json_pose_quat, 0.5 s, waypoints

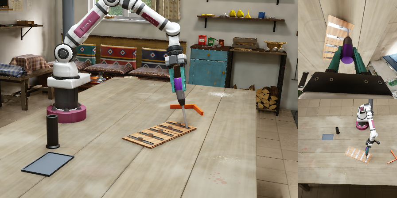R 486 50 931, 23 -28 -93, 96 -10 26, 33. Camera 752 -1339 1242, -26 93 -25, 96 28 4
{"arm": {"position": [0.486, 0.050, 0.931], "rotation": [0.184, 0.742, 0.644, -0.007], "gripper": 0.033}}

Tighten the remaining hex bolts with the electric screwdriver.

{"arm": {"position": [0.453, 0.053, 0.923], "rotation": [0.243, 0.740, 0.625, 0.049], "gripper": 0.024}}
